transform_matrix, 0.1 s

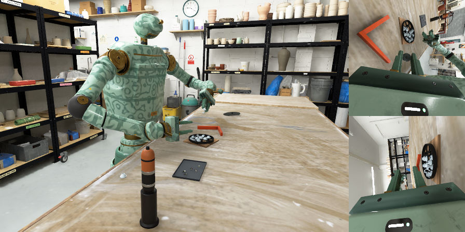R 447 -117 93, 45 89 -4, 8 -8 -99, 32. L 396 180 127, 23 -83 -51, -39 -56 73, 22. Base. Camera 918 -1040 385, -50 83 -23, 86 52 0
right matrix: 0.889 0.081 0.450 0.447 -0.444 -0.084 0.892 -0.117 0.110 -0.993 -0.039 0.093; gripper: 0.032
left matrix: 0.890 -0.392 0.234 0.396 -0.029 -0.559 -0.829 0.180 0.456 0.731 -0.509 0.127; gripper: 0.022
base: 0.000 0.000 0.000

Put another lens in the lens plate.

right matrix: 0.825 -0.234 0.514 0.441 -0.521 0.038 0.853 -0.114 -0.219 -0.971 -0.090 0.097
left matrix: 0.917 -0.313 0.245 0.414 0.044 -0.532 -0.846 0.129 0.395 0.787 -0.474 0.135; gripper: 0.017
